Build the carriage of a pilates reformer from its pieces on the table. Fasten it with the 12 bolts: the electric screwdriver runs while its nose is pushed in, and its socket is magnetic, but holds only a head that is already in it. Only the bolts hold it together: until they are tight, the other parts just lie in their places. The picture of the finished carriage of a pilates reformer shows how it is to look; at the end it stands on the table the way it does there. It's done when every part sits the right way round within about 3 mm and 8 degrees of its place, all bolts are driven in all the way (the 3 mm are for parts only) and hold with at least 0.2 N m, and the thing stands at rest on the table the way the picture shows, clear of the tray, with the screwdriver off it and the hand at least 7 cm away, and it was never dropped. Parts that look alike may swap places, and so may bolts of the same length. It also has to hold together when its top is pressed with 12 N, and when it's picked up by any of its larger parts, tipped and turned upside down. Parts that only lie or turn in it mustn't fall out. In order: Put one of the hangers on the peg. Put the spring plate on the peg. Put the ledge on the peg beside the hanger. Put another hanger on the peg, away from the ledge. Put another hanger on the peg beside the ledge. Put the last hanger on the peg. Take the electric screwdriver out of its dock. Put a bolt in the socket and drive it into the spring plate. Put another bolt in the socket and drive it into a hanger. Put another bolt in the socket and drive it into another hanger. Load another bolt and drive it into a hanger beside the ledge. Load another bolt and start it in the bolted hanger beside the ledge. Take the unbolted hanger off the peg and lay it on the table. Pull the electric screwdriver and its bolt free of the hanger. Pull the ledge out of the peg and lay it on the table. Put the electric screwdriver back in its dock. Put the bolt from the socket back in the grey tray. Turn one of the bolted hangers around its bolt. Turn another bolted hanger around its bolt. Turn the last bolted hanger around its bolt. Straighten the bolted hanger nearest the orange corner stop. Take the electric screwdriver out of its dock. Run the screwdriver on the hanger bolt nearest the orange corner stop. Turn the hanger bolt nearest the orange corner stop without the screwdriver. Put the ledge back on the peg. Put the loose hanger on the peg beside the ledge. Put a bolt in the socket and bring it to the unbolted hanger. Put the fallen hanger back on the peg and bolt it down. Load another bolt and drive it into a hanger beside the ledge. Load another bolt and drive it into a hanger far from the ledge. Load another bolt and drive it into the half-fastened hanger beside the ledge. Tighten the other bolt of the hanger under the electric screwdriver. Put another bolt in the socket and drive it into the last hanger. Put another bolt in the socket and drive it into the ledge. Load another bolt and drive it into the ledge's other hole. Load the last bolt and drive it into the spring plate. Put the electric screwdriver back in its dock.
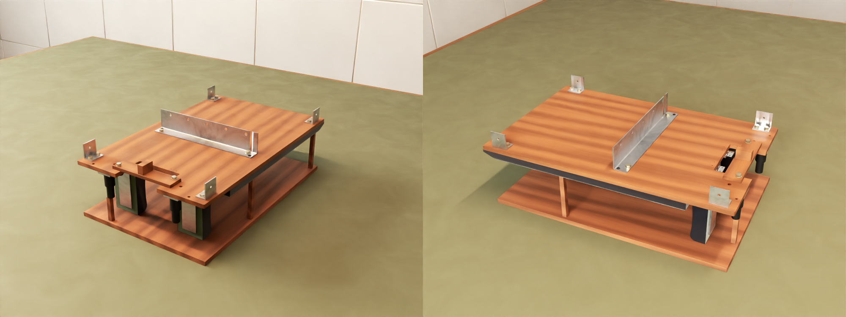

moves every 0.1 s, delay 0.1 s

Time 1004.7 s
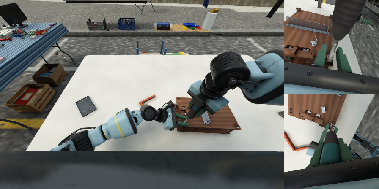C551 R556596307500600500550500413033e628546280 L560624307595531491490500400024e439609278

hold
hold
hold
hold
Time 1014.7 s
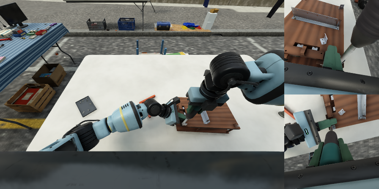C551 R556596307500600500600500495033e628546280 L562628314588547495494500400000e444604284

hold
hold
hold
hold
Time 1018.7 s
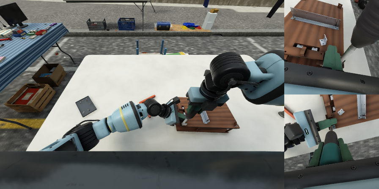C551 R556596307500600500600500495033e628546280 L562628314588547495494500400000e444604284

hold
hold
hold
L500501500
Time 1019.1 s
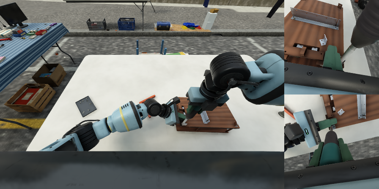C551 R556596307500600500600500495033e628546280 L562628314588547495494500400000e444604284

L500503500
L500504499
L500505500
R501500500 L500506500
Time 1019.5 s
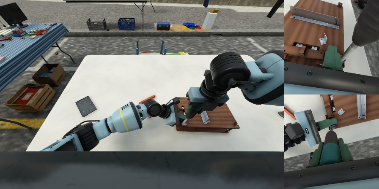C551 R556596307500600500600500495033e628546280 L562629314588547495494500400000e444604284

R501501501 L500506500
R500502501 L500509500
R500503501 L499511500500500501500
L499513499
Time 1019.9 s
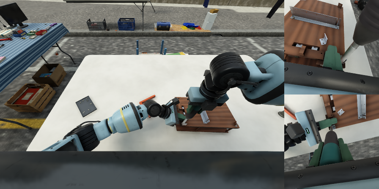C551 R556596308500600500600500495033e628546281 L563630315589545495494500400000e445605283

R501503500 L498515499
R501503500
L498515500
hold
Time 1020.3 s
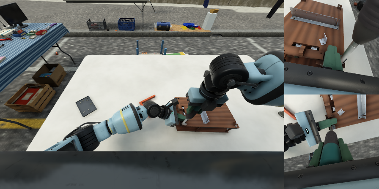C551 R556597308500600501600500495033e628546281 L563630315590544495494501400000e445605283

hold
hold
hold
hold
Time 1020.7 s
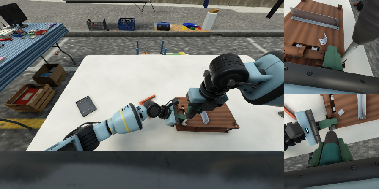C551 R556597308500600501600500495033e628546281 L563630315590543495494501400000e445605283

hold
hold
hold
hold
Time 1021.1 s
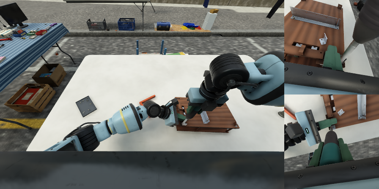C551 R556597308500600501600500495033e628546281 L563630315590543495494500400000e445606283

hold
hold
hold
hold
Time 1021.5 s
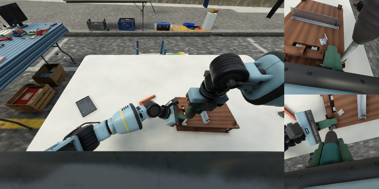C551 R556597308500600501600500495033e628546281 L563630315590543495494501400000e445605283

hold
hold
hold
hold
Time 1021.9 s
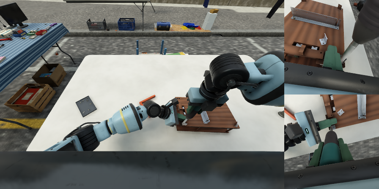C551 R556597308500600501600500495033e628546281 L563630315590543495494501400000e445605283

R500501501
R500500500
R500505500500500500500
R500512500
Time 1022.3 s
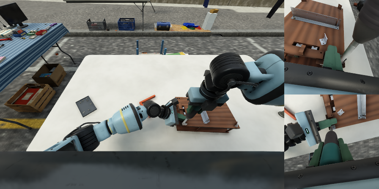C551 R556597308501600501600499495033e628546281 L563630315590543495494501400000e445605283

R500513500
R500511500
hold
hold
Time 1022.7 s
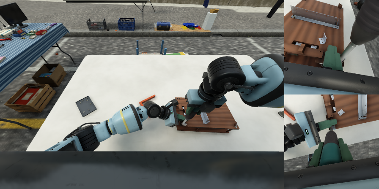C551 R556598308501600501600499495033e628547281 L563630314589544495494500400000e445605283

R500502499
R500497499
R500495499
hold
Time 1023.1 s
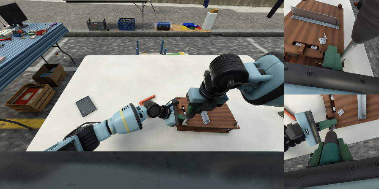C551 R556597308500600501600500495033e628546280 L563630315590544495494500400000e444605283

hold
hold
hold
L498514499
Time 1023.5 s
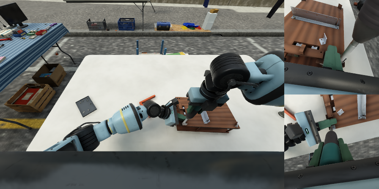C551 R556597308500600501600500495033e628547280 L562630315590544495494500400000e444606283

hold
hold
hold
R499502500
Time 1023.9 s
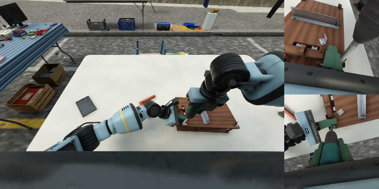C551 R556596308500600501600500495033e628546280 L563630314590544495494501400000e445605283

R499507500
R499512500
R499514500
R500511500
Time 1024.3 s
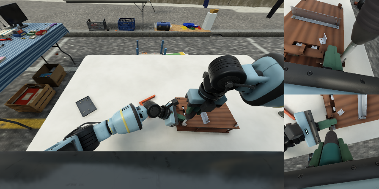C551 R556598308501600501600499496033e628547281 L562631315590544495494500400000e445605283

R500502501500501500500 L500502501500500500500
R500502501
hold
hold
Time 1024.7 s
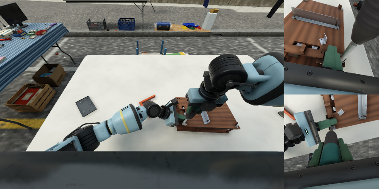C551 R556597308501600500600499495033e628547281 L563630314590543495494501400000e444606282

L499504500
R500504500
R500502500
hold
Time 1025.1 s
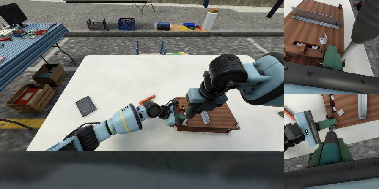C551 R556597308501600501600499495033e628547280 L562630315590544495494500400000e444606282

R500500500
R500501500
hold
hold
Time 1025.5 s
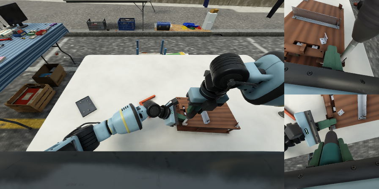C551 R557597308500600501600500495033e628547280 L562630315590543495494501400000e444606282

hold
hold
hold
hold
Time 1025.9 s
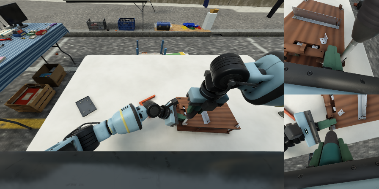C551 R557597308500600501600500495033e628547280 L562630315590543495494501400000e444606282

hold
hold
hold
hold
